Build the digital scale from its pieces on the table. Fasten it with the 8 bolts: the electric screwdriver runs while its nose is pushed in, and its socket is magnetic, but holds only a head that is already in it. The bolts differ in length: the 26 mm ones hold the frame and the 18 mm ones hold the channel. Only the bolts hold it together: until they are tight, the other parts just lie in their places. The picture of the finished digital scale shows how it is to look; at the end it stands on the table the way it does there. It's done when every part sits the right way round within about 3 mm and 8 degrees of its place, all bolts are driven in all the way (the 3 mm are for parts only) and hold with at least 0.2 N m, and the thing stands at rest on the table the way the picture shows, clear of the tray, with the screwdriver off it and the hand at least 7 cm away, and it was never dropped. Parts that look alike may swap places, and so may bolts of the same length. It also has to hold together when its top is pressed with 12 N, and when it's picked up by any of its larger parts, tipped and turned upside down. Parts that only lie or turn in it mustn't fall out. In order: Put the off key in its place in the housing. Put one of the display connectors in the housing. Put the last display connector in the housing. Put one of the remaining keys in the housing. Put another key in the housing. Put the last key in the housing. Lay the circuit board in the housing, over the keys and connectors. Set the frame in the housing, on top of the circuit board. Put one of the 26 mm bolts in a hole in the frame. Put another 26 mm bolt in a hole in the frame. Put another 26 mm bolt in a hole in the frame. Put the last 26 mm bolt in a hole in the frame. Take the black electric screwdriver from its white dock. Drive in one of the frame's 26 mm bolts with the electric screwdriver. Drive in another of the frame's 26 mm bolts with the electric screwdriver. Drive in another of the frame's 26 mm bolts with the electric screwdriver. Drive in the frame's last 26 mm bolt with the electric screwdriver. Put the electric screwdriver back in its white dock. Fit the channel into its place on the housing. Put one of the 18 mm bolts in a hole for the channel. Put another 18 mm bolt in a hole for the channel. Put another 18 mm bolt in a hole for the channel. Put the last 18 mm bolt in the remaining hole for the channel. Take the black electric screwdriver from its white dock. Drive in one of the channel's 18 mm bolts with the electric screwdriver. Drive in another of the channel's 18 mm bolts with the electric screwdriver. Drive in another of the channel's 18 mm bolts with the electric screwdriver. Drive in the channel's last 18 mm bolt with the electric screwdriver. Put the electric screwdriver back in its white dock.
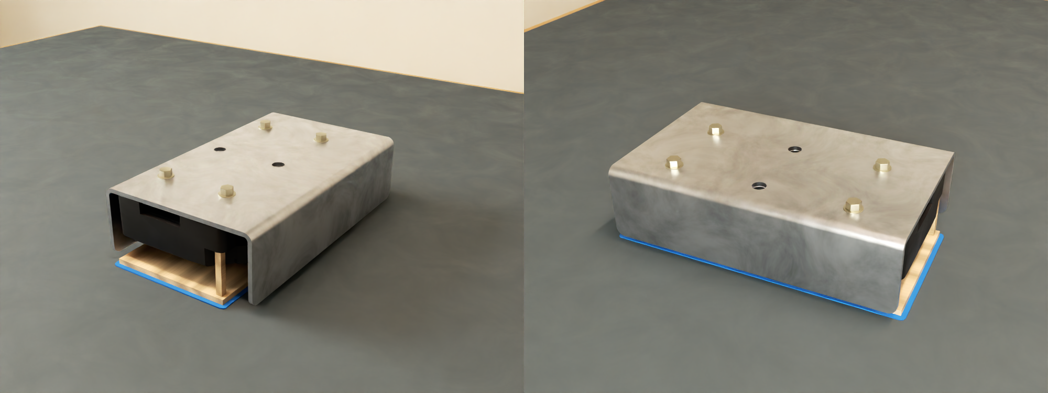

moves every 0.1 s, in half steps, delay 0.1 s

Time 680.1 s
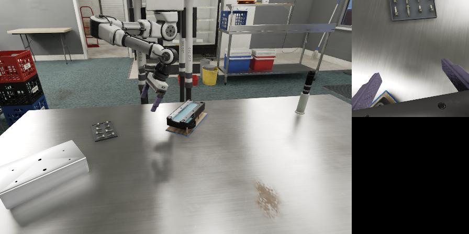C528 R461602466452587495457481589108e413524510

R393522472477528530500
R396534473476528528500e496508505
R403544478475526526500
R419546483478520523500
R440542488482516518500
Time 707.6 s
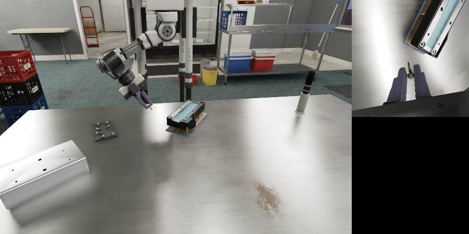C528 R477598453556583495576451543013e409573535

R605516495443446512500
R602520497444448513500
R589526499453454513500e519516476
R572532499462462513500
R543534500475476508500
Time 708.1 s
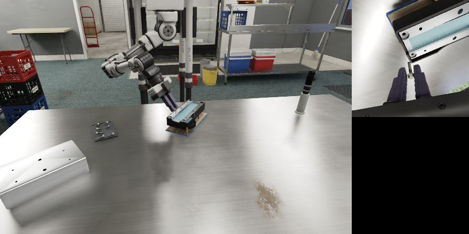C528 R502603452553583480548490587013e415578529

R521530501488488504500
R506520499
R503514501498500501500
hold
hold
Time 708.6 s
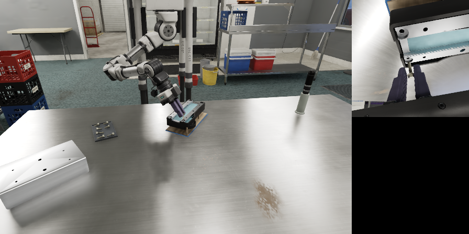C528 R507609452552582477541500591013e416580530

hold
hold
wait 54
R499502498503500501500
R499504498505500502500
R500506500
